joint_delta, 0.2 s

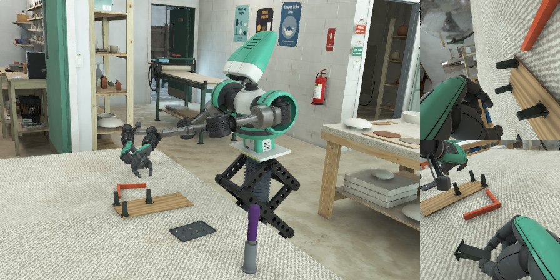R joints 42 30 -8 60 85 -90 -27, 538 -249 57, -41 58 -71, 81 58 0, 3, tips 16 33 124, 16 57 125, 7 45 63, -10 43 56, -22 42 51. L joints 89 -2 -102 56 32 -99 44, 623 75 123, -3 82 -58, -100 -2 2, 20, tips 15 -23 125, 15 -71 126, 6 -44 74, -10 -40 66, -21 -39 60. Torso joints 228. Base. Camera 1165 1543 686, -49 -84 -25, -87 49 5

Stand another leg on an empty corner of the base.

R500500500500500500500497t502512496i501488496m500500500r500500500l500500500 L500500500500500500500499t500500500i500500500m500500500r500500500l500500500
